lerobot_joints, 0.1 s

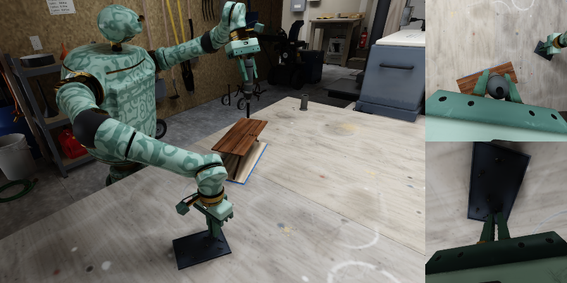R joints 105 43 -122 66 127 -75 -23, 595 -379 32, 0 0 -100, -89 46 0, 8. L joints 116 12 -74 68 123 -109 53, 619 12 371, 31 -26 -91, -64 -77 0, 31. Torso joints 248. Base. Camera 782 -847 601, -30 82 -48, 95 31 -6
{"right_j1.pos": 104.6, "right_j2.pos": 43.1, "right_j3.pos": -122.2, "right_j4.pos": 66.0, "right_j5.pos": 126.8, "right_j6.pos": -74.9, "right_j7.pos": -23.0, "right_grip.pos": 7, "left_j1.pos": 115.8, "left_j2.pos": 12.0, "left_j3.pos": -74.0, "left_j4.pos": 68.2, "left_j5.pos": 123.4, "left_j6.pos": -108.8, "left_j7.pos": 53.2, "left_grip.pos": 28, "t1.pos": 247.6, "forward.pos": 0.0, "left.pos": 0.0, "turn_left.pos": 0.0}

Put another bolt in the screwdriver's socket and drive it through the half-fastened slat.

{"right_j1.pos": 103.0, "right_j2.pos": 42.3, "right_j3.pos": -121.9, "right_j4.pos": 64.9, "right_j5.pos": 125.6, "right_j6.pos": -73.6, "right_j7.pos": -23.7, "right_grip.pos": 8, "left_j1.pos": 115.9, "left_j2.pos": 12.0, "left_j3.pos": -73.9, "left_j4.pos": 68.2, "left_j5.pos": 123.5, "left_j6.pos": -108.8, "left_j7.pos": 53.3, "left_grip.pos": 0, "t1.pos": 247.7, "forward.pos": 0.0, "left.pos": 0.0, "turn_left.pos": 0.0}
